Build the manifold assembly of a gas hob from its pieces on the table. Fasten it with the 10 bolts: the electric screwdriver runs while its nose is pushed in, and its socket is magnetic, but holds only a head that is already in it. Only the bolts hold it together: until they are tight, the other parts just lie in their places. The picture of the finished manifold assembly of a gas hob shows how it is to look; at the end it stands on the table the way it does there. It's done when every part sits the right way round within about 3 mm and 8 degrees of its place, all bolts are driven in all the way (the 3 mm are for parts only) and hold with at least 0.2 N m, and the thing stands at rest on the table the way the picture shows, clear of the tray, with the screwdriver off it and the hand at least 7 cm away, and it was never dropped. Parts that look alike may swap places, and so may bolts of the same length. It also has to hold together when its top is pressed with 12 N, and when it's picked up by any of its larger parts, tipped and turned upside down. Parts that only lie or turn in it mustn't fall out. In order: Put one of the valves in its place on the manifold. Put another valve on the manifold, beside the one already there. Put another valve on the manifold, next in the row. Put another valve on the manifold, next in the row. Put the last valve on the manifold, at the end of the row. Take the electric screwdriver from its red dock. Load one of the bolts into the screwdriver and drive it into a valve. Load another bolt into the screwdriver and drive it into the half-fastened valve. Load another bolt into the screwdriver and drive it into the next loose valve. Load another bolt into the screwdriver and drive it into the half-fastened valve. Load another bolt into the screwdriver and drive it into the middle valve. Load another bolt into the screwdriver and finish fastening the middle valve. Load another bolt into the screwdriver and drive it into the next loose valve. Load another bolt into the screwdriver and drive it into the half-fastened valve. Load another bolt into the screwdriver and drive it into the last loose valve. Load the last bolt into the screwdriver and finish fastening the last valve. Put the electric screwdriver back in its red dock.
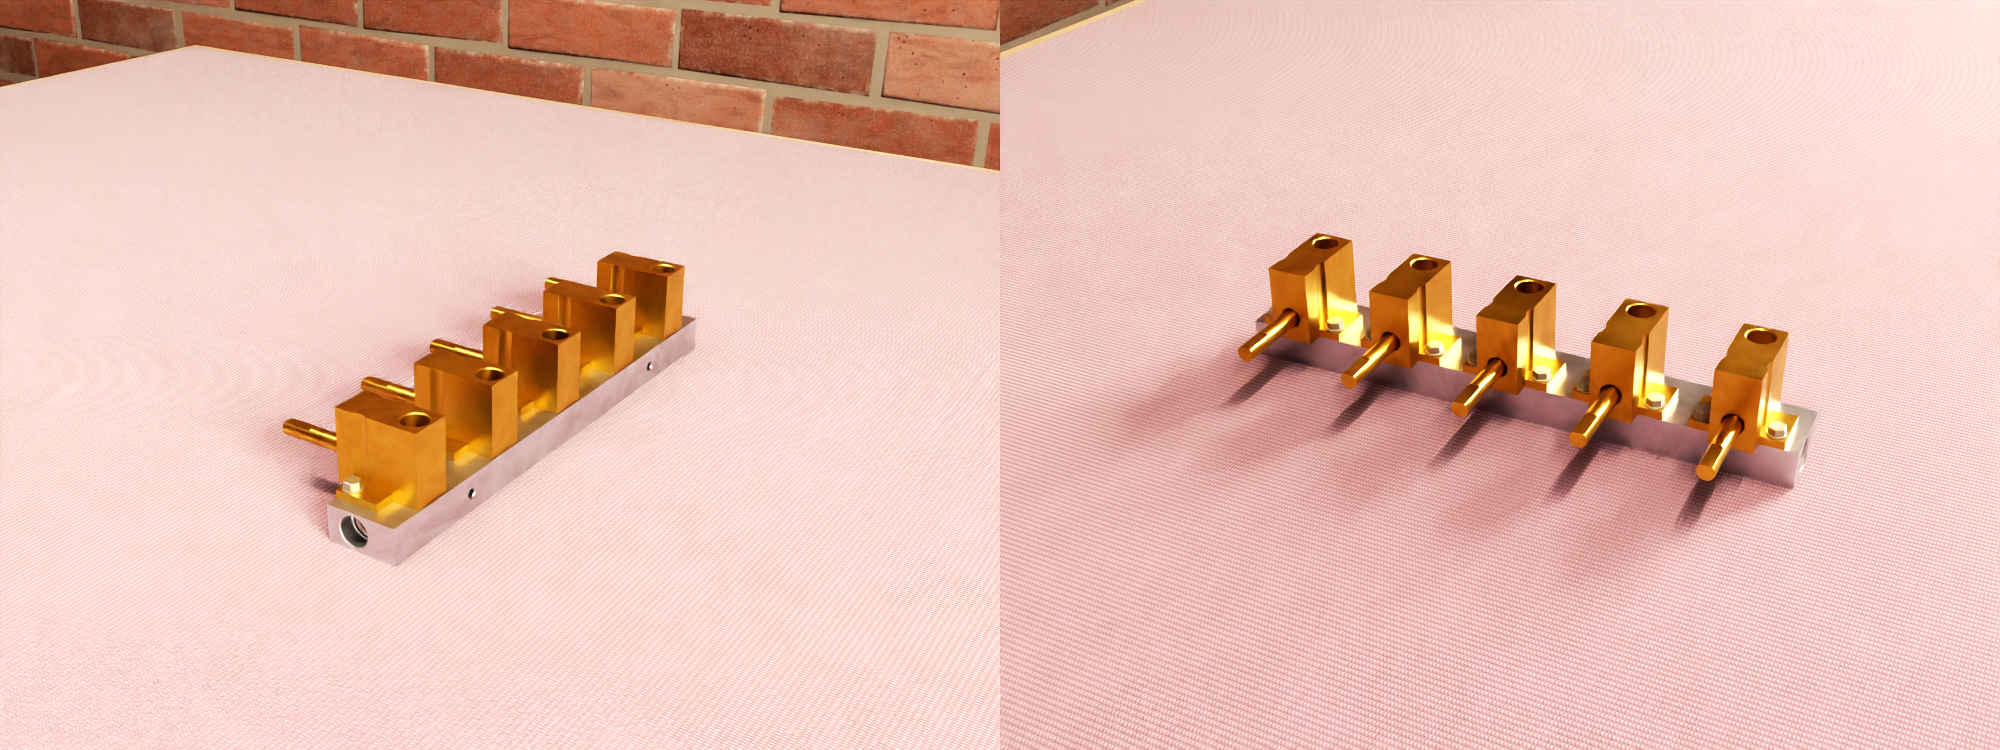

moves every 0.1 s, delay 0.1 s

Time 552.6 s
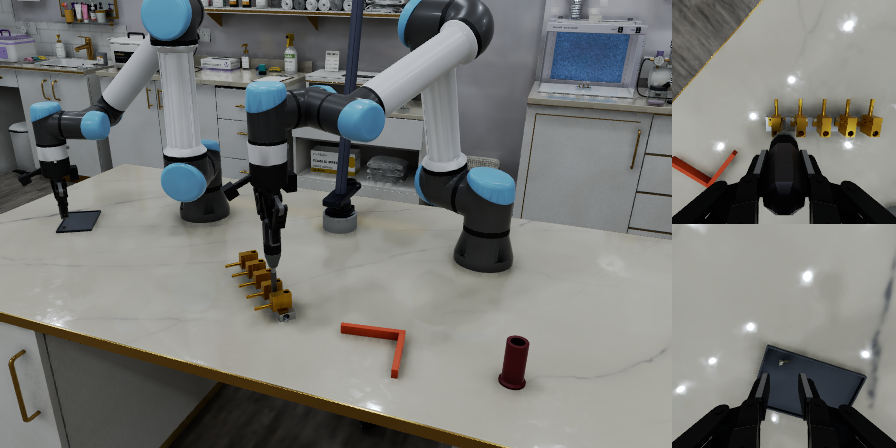C523 R307658635499600499452500588031 L468625524500600500455500590033

hold
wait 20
R500500500500500500503
R500502500500499500503
R500504501500498500492 L500500499
R500506501501498500500 L500501499
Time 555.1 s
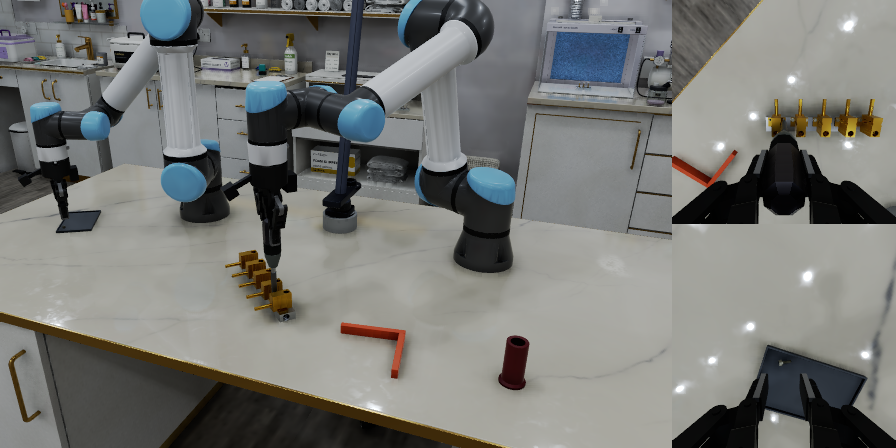C523 R307659635499600499451500587033 L468625524500600500455500590033

R499507501501497500490 L500502500
R498508500500497500500 L500502500
R499508500500497500500 L499502500
R499507500500497500500
R500505500500498500500
